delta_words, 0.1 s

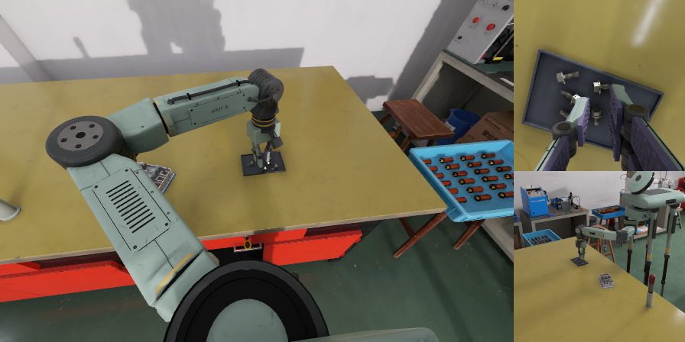R 19 493 460, 0 100 0, -88 0 -47, 19. Base. Camera 544, 0 77 63, 100 0 0

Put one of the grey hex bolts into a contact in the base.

R right 8 down 15 near 10 ccw 1
